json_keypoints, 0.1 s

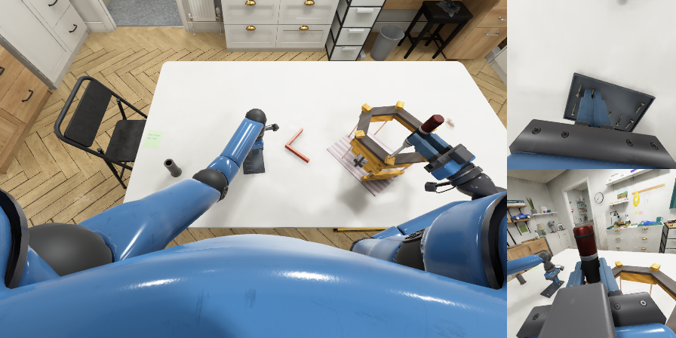R 429 -471 345, 86 51 0, 51 -86 0, 29. L 578 -8 15, 0 0 -100, -98 -20 0, 4. Base. Head 0 64. Camera 92 -1 826, 44 0 -90, 0 -100 0
{"right": {"points": [326.3, -532.2, 344.2, 416.7, -449.5, 344.7, 442.0, -491.9, 344.7]}, "left": {"points": [578.5, -8.3, 135.0, 566.6, -10.6, 15.0, 590.2, -5.7, 15.0]}, "base": [0.0, 0.0, 0.000], "head": [0.001, 1.119]}

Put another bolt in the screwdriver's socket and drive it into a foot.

{"right": {"points": [325.9, -532.4, 342.1, 423.8, -462.3, 342.6, 434.1, -479.5, 342.7]}, "left": {"points": [578.6, -8.5, 134.7, 565.3, -11.0, 14.7, 591.8, -5.4, 14.7]}, "base": [0.0, 0.1, 0.000], "head": [0.004, 1.119]}
